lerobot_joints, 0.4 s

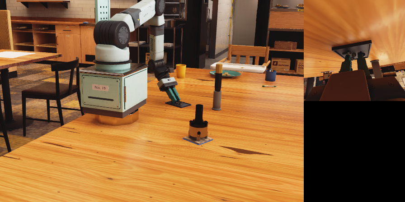R joints -82 65 5 105 -63 51 -11, 165 345 25, 61 -29 -74, 43 90 0, 18. Camera 705 -1314 498, -36 89 -27, 93 38 1
{"j1.pos": -82.4, "j2.pos": 65.0, "j3.pos": 4.6, "j4.pos": 104.9, "j5.pos": -63.2, "j6.pos": 50.6, "j7.pos": -10.8, "grip.pos": 19}

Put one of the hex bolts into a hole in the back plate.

{"j1.pos": -82.2, "j2.pos": 65.1, "j3.pos": 4.2, "j4.pos": 105.2, "j5.pos": -63.7, "j6.pos": 50.0, "j7.pos": -10.6, "grip.pos": 19}
